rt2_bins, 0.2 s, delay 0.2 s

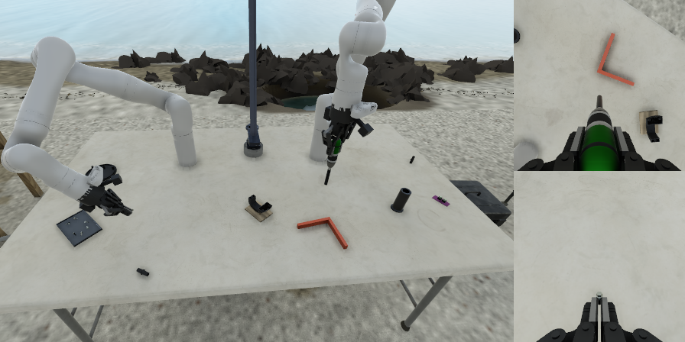R 457 -484 91, -15 53 -83, 93 36 7, 3. L 445 218 313, 0 1 -100, 51 -86 -1, 30. Camera 1085 -99 741, -78 9 -62, 9 100 2

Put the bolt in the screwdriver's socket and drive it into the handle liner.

0 130 163 131 151 138 126 248 129 91 128 128 128 94 194
